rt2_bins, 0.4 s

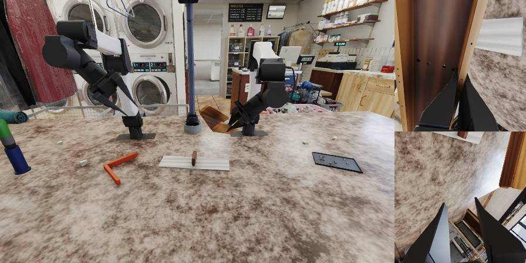R 375 -201 1007, 18 69 -70, -42 70 58, 40. L 328 128 908, -3 -76 -65, 57 52 -64, 7. Camera 922 -11 1167, -91 4 -41, 5 100 -1

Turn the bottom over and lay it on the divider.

0 107 145 178 194 69 146 120 103 68 150 70 101 82 255
